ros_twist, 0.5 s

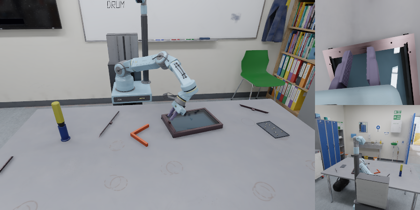R 639 276 836, 10 -56 -82, -98 -17 0, 28. Base. Camera 1561 88 1414, -87 11 -48, 12 99 0

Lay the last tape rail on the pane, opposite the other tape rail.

twist: {linear: {x: 0.000, y: 0.000, z: 0.009}, angular: {x: 0.00, y: 0.00, z: 0.00}}
gripper: {position: 0.024}
cmd_vel: {linear: {x: 0.000, y: 0.000}, angular: {z: 0.000}}
